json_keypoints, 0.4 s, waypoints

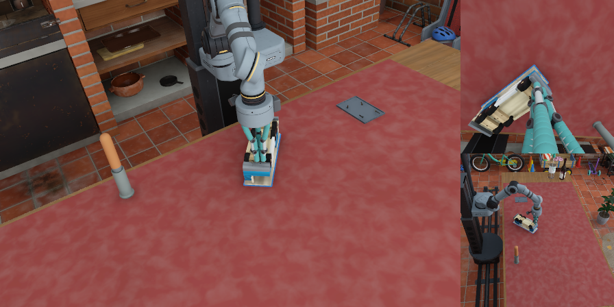R 581 -202 104, 0 0 -100, 83 -56 0, 6. Base. Camera 1436 -639 906, -72 29 -63, 46 88 -13
{"arm": {"points": [580.5, -201.7, 224.1, 570.2, -194.5, 104.1, 591.4, -208.9, 104.1]}, "base": [0.0, 0.0, 0.000]}

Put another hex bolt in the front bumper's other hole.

{"arm": {"points": [581.5, -202.2, 218.8, 573.6, -196.6, 98.8, 590.1, -207.9, 98.8]}}
